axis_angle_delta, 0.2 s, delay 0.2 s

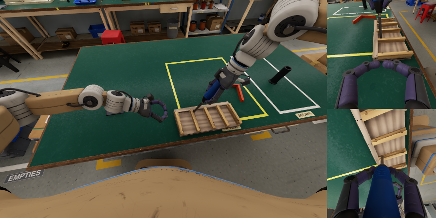R 402 -193 139, -5 30 -95, -98 16 10, 24, tips 0 -19 146, 0 21 147. L 373 -18 68, 12 -85 -50, -99 -14 0, 4, tips 0 10 130, 0 -10 131. Base. Head 0 57. Camera 98 0 517, 54 0 -84, 0 -100 0

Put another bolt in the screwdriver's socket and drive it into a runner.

right position: 0.2 -1.1 0.4; rotation: 0.99 0.17 0.01 5.2; gripper: 0.9; thumb: 0.0 2.7 -1.4; index: 0.0 -4.0 -2.2
left position: 2.4 9.2 0.4; rotation: 0.89 0.01 -0.47 18.8; gripper: 0.3; thumb: 0.0 0.0 0.0; index: 0.0 0.0 0.0
base: 0.0 0.0 0.0
